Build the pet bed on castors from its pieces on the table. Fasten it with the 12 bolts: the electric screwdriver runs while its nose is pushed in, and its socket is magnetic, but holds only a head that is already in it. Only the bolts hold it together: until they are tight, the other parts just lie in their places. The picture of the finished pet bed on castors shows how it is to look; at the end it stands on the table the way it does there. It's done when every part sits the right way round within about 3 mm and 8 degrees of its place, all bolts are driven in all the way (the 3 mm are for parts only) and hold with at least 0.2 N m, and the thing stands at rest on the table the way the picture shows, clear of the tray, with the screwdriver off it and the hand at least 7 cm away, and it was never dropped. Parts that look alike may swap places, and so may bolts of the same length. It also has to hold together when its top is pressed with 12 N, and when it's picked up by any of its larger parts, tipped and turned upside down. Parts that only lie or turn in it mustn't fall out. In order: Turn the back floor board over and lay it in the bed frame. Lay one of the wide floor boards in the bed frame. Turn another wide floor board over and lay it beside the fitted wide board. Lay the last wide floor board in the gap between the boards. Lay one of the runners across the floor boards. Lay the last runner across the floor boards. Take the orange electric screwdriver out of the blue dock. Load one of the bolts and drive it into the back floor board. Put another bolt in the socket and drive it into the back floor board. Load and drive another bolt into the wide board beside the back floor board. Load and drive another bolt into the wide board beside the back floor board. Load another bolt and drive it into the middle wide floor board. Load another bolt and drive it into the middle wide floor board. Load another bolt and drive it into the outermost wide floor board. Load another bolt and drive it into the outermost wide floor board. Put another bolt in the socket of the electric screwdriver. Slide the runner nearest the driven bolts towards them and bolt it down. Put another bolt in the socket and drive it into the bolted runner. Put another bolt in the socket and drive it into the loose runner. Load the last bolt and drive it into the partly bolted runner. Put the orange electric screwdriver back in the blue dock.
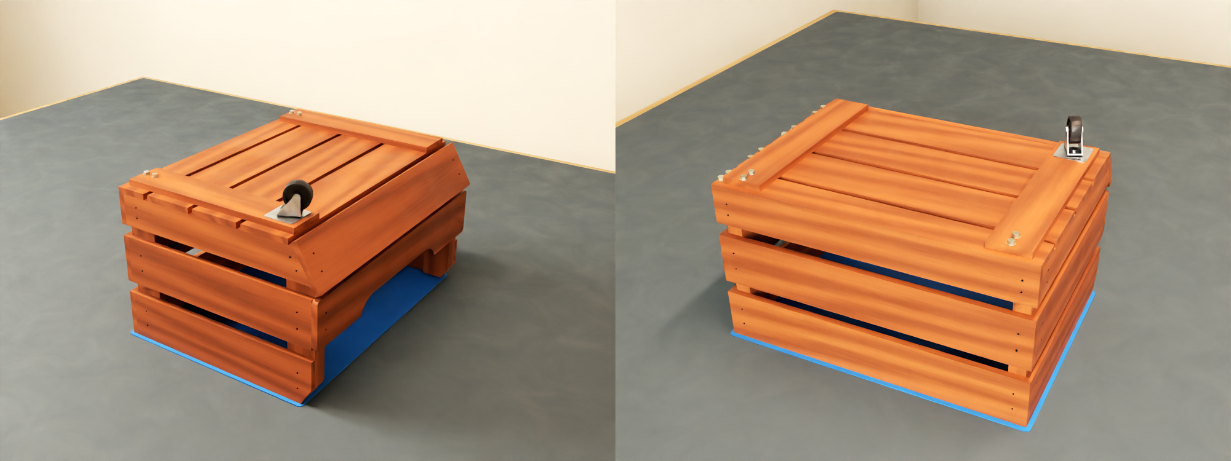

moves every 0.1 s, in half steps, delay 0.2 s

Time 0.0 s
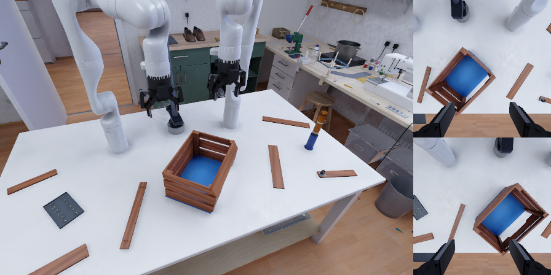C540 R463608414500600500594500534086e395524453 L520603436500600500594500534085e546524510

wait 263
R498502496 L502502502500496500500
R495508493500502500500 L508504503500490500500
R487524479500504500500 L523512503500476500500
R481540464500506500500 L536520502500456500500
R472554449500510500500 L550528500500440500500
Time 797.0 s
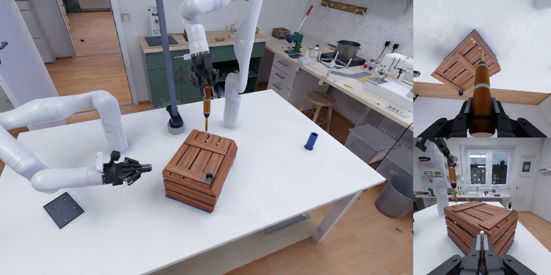C540 R447654391593515533534500406002e312604398 L503604449522588457589500546030e548523527

L438486423
L433486418
L429486418e432514424
L427486418
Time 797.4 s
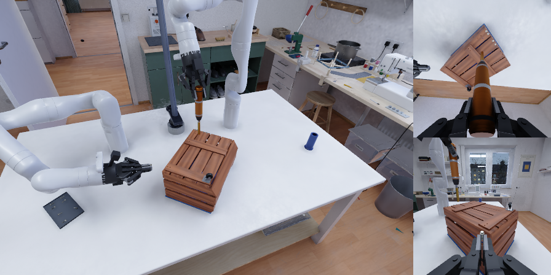C540 R447655391593515533534500406002e312604398 L492602434522588458588500547030e536524510

L426488421
L425490417
L429492414
L434492420
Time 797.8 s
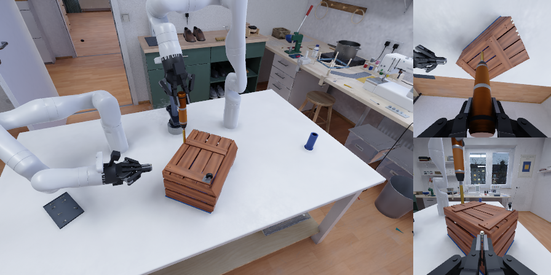C540 R447655391593515533534500406002e312604398 L476599417522588458589500547030e520530493

L437490427
L440492435
L444498440
L448504454
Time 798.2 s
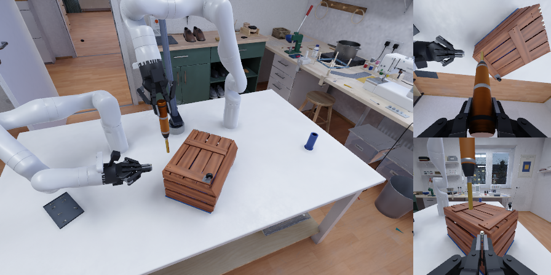C540 R447655391593515533534500406002e312604398 L462597401522588458589500547030e504541478

L458506471
L471506481
L483504492
L492500497
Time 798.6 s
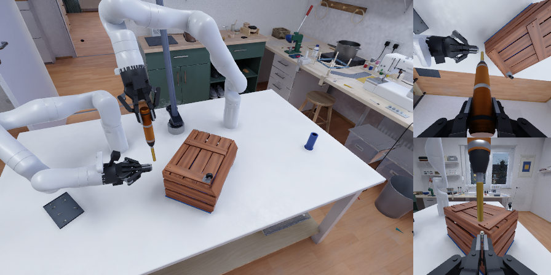C540 R447655391593515533534500406002e312604398 L452599392523588458588500547030e494551471

L498498498
hold
hold
hold
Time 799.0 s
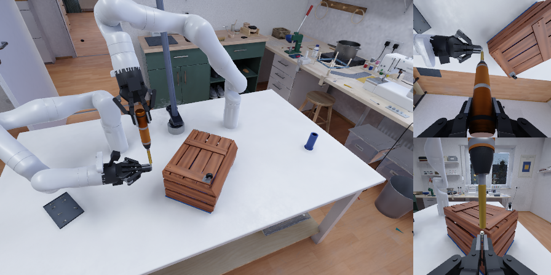C540 R447655391593515533534500406002e311604398 L450599391522588457589500546030e493551471

hold
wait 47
L498502502
L496506502
L496508500
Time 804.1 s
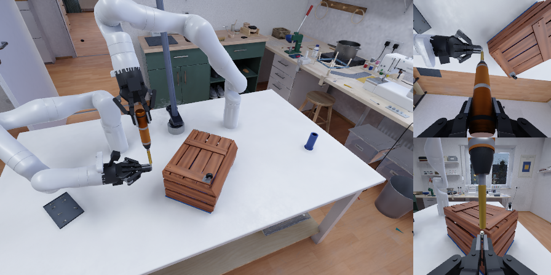C540 R447655391593515533534500406002e312604398 L450599391522588457589500546030e493551471

L498506500
L500508500
L500508502
R500498500 L500508502
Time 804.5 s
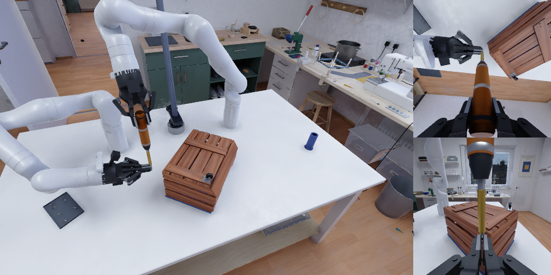C540 R447655391593515533534500406002e312604398 L450601391522588457589500546030e493551471

L500510502
L502514500
L500514500
L500514500
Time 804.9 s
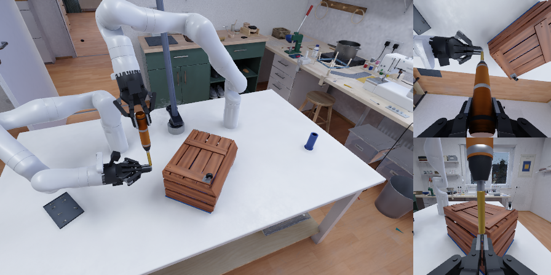C540 R447655391593516533534500406003e312604398 L450602392522587456589501546030e494550472

hold
L498510502
hold
hold
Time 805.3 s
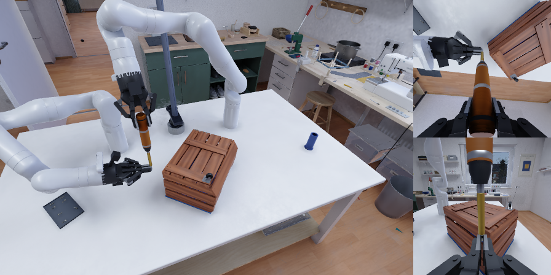C540 R447655391593516533534500406003e312604398 L450603392522587457588501547030e494550472

L498506500
L500500500
L500498498
hold
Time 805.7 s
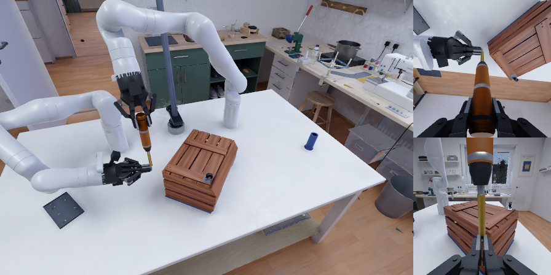C540 R447655391593515533534500406003e312604398 L450603392522587456589501547030e494550472

hold
hold
hold
hold
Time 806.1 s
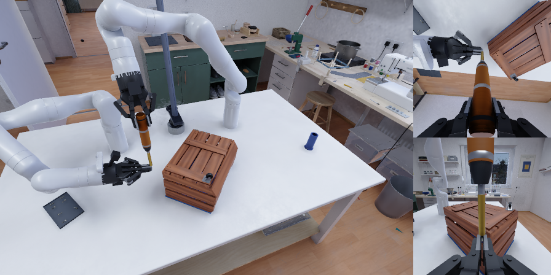C540 R447655391593515533534500406003e312604398 L450602392522587457589500546030e494550471

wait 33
R500500500500500500514
R500500500500500500506
hold
hold
hold
hold
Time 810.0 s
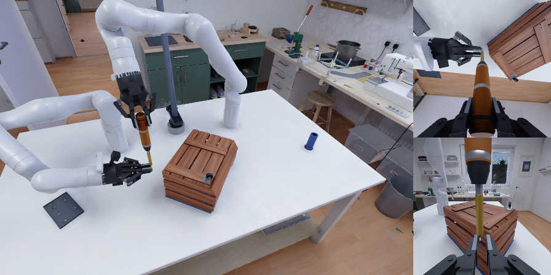C540 R447655391593516533534500406012e312604398 L450603392522588458589500546030e493551471

hold
hold
hold
hold
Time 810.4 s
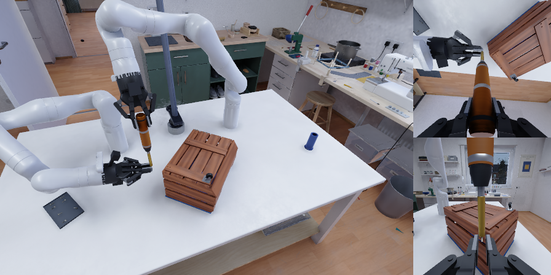C540 R447655391593515533534500406012e312604398 L450603392523587457589500546030e493551471

hold
hold
hold
hold
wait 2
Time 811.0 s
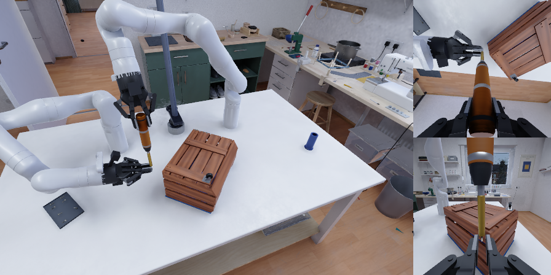C540 R447655391593515533534500406012e312604398 L450603392522588457589500546030e494551471

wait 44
R498498500
R496498499
R485498494 L500496502
R470500488496498502500
R451506478491498511500 L505494505
R432514470485498522500 L516492514
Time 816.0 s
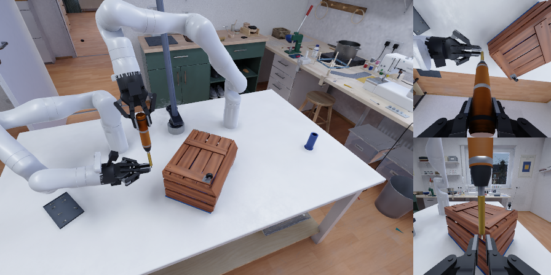C540 R443654390593516534534499406012e310603399 L450603392522588457589500546030e494550471

R417526464478498531497 L529492527
R413534466474494537500 L544490543
R411540467473492542500 L555492556
R409542465469492544500 L570492564
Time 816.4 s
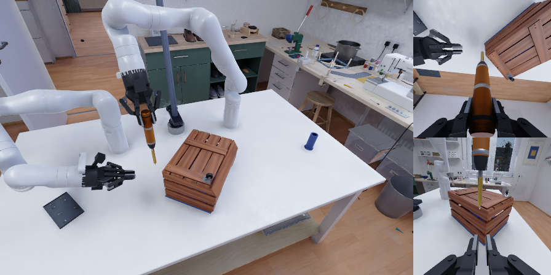C540 R429658384588536531536494407012e311591405 L454602396522587457589500547030e498546474

R407544461469490546500e550406526 L581494567
R402544460470488548500 L581496569
R403542462472488550500 L577496571
R398542458472488550500 L577496571
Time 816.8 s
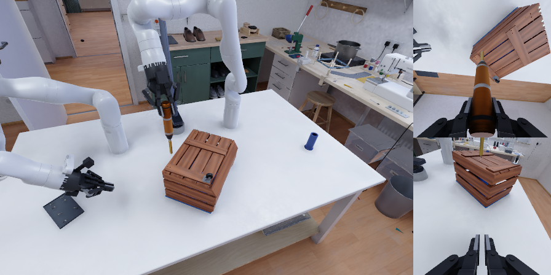C540 R407669376566571524546487412008e320568413 L472601411522587456589501546030e519531491

R400540458472486550500 L579492571
R400542458474484550500 L581492571
R402540460476484551500 L581494571
R403544462478486549500 L579498571
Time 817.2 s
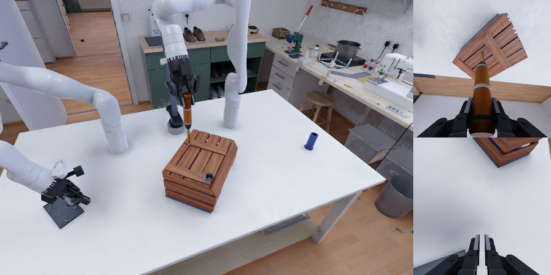C540 R385678367535593513559489420008e332556414 L489600426522587456589501546030e534524508

R409544467479486545500 L575500569
R433542478486490534500 L572504564
R462534483491492523500 L565506554
R483524492496496513500 L547512538
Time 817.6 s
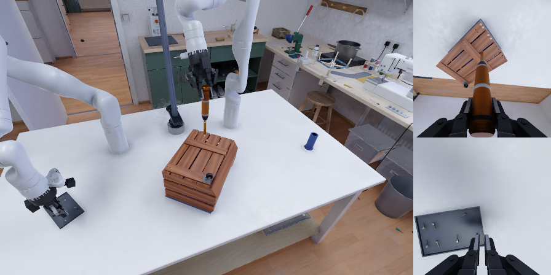C540 R366687360506600502568498427008e342551411 L506601440522587456589501546030e547523526

R496514497 L527514523
R500506500498500502500 L511512509
L504506503
hold
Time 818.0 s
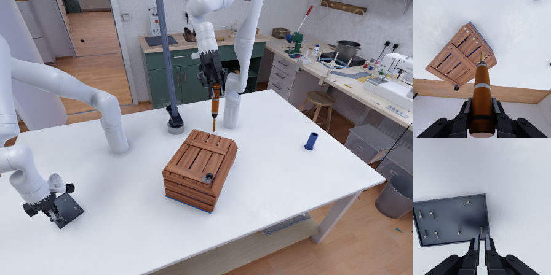C540 R364690359500600500569500428008e345552408 L513604446522587457589501546030e552524534

hold
hold
hold
hold
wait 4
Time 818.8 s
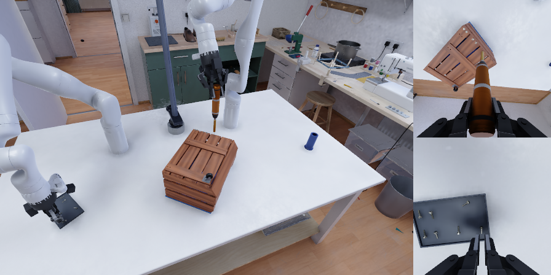C540 R364690359500600500569500428008e345551408 L513604446522588457589500546030e552524534

hold
hold
hold
hold
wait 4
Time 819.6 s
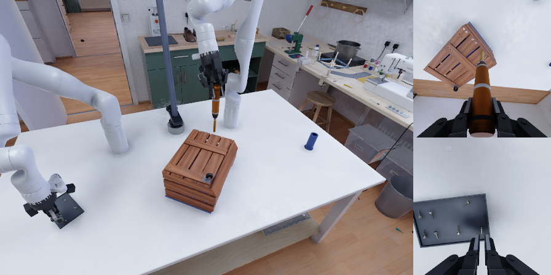C540 R364690359500600500569500428008e345551408 L513604446522588457589500546030e552524534

hold
hold
hold
hold
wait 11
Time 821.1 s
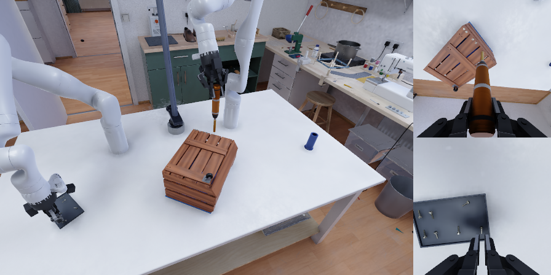C540 R364690359500600500569500428008e345551408 L513604446522588457589500546030e552524534

hold
hold
hold
hold
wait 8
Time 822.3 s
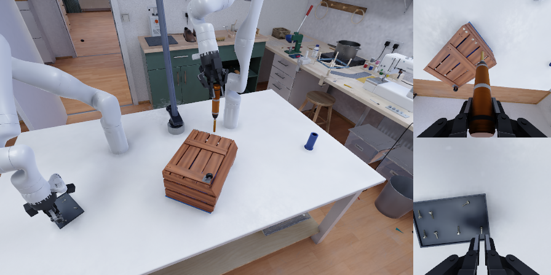C540 R364690359500600500569500428008e345551408 L513604446522588457589500546030e552524534

hold
hold
hold
hold
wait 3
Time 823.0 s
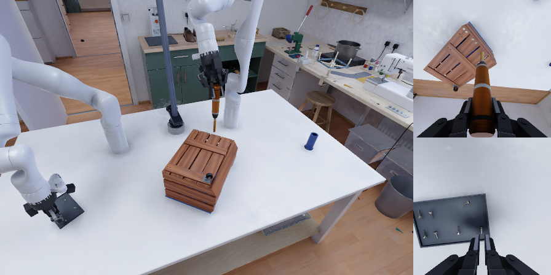C540 R364690359500600500569500428008e345551408 L513604446522588457589500546030e552524534

hold
hold
hold
hold
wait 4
